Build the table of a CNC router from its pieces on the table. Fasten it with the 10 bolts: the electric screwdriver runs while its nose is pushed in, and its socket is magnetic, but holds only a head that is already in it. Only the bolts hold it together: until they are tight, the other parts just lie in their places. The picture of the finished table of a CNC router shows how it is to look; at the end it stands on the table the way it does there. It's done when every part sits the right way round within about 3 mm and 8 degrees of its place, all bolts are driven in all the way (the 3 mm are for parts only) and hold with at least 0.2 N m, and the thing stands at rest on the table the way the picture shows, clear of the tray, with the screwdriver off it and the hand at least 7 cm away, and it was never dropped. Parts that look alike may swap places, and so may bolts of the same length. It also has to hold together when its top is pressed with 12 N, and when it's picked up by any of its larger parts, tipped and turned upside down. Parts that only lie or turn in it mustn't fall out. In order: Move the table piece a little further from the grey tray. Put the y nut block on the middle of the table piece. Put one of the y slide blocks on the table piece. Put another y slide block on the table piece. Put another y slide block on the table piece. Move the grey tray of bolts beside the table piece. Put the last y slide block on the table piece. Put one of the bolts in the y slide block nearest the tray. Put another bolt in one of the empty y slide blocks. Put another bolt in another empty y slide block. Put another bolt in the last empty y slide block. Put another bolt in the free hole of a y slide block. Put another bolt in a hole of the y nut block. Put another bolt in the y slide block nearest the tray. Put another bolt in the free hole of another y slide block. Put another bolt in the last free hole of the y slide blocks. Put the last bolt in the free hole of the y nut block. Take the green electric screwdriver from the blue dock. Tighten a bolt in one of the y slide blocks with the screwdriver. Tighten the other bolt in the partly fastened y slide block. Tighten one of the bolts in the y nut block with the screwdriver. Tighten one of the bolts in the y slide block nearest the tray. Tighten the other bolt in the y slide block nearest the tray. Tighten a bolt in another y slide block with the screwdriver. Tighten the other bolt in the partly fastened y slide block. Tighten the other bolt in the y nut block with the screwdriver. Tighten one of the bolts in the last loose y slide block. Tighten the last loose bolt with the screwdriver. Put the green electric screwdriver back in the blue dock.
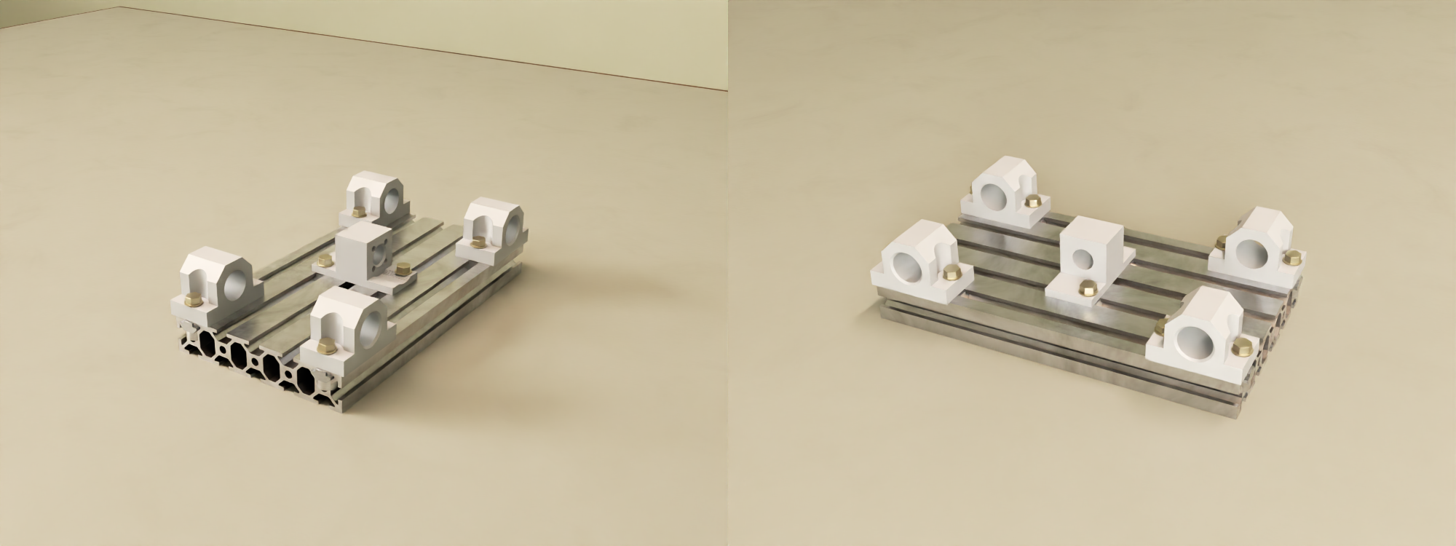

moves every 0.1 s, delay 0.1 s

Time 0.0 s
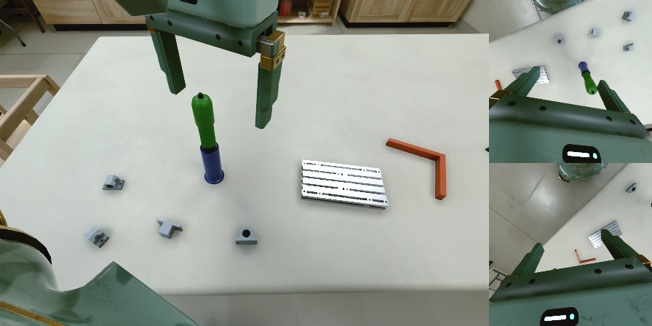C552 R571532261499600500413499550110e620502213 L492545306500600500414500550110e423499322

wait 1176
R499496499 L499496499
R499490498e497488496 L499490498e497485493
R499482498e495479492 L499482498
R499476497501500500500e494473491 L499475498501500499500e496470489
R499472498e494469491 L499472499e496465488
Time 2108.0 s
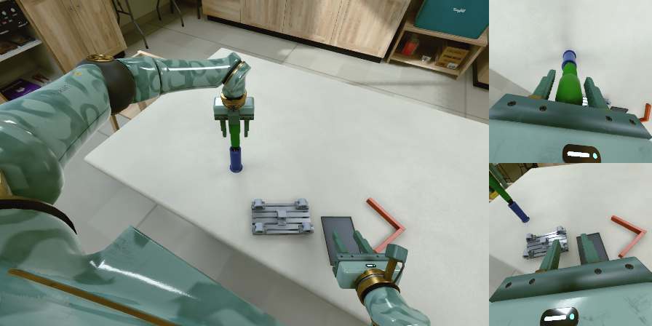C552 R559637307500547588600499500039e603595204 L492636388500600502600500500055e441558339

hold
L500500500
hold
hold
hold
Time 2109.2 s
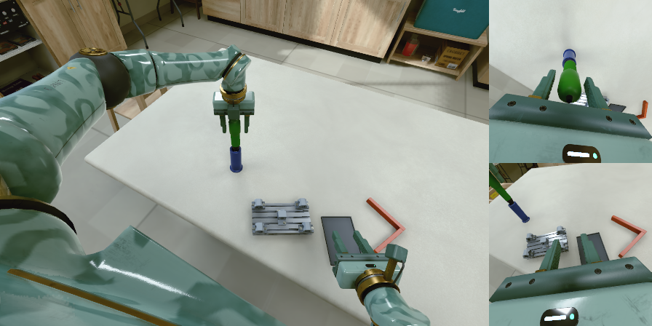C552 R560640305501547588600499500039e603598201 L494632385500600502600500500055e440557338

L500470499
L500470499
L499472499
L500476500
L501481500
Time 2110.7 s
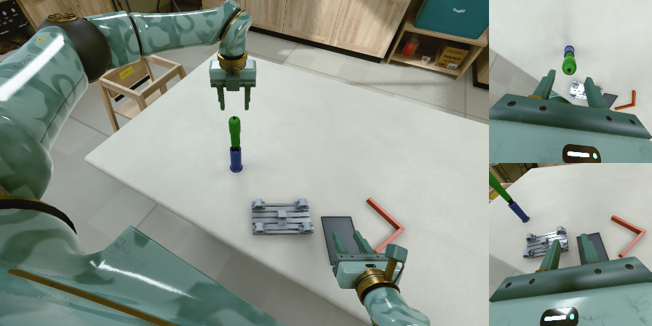C552 R560640305501547588600499500039e603598201 L494611385500600502600500500055e436546340

done
